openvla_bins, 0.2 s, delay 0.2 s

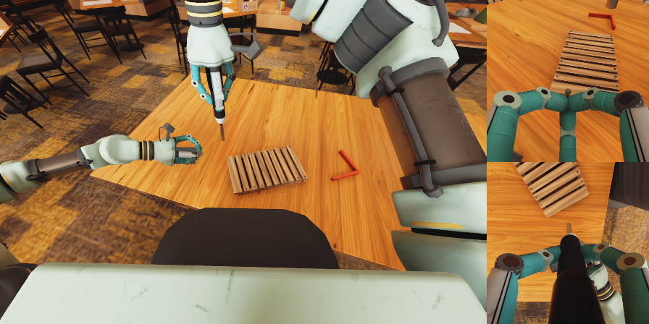R -64 -154 401, 0 60 80, -71 57 -42, 22, tips 0 -17 146, 20 13 146, -14 8 147. L -148 -37 572, 83 -2 56, 54 28 -79, 0, tips 0 8 132, 7 -4 132, -7 -4 132. Base. Camera 607, 0 -58 -81

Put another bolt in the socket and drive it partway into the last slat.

119 125 132 128 130 131 14 128 128 128 128 128 128 128 128 128 142 120 126 137 149 121 0 128 128 128 128 128 128 128 128 128 128 128 128
